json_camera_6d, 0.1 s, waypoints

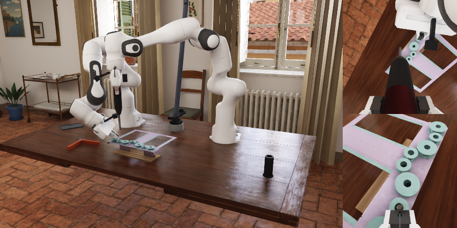R -302 118 1683, 80 59 14, -3 27 -96, 2. L -267 -115 1541, 2 97 26, -11 -26 96, 37. Camera 669, -1 -96 -27
{"right": {"position": [-0.302, 0.118, 1.683], "rotation": [0.605, -0.761, -0.232, -0.032, 0.268, -0.963], "gripper": 0.002}, "left": {"position": [-0.267, -0.115, 1.541], "rotation": [-0.994, 0.046, -0.098, -0.106, -0.257, 0.961], "gripper": 0.037}}

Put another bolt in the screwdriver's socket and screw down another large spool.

{"right": {"position": [-0.299, 0.108, 1.661], "rotation": [0.516, -0.806, -0.290, -0.153, 0.246, -0.957], "gripper": 0.000}, "left": {"position": [-0.280, -0.118, 1.534], "rotation": [-0.985, 0.059, -0.163, -0.173, -0.258, 0.951], "gripper": 0.027}}
